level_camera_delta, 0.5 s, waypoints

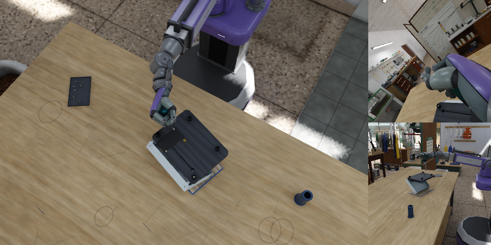R -42 940 392, 66 14 -74, -74 -7 -67, 0, tips 35 65 102, 18 32 74, 6 29 74, -9 26 68, -20 27 70. Base. Camera 1300, -2 92 39, 100 2 0

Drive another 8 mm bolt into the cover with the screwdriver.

R556499480488492494500t499501500i500500499m500500500r499501489l502499480 B500500500
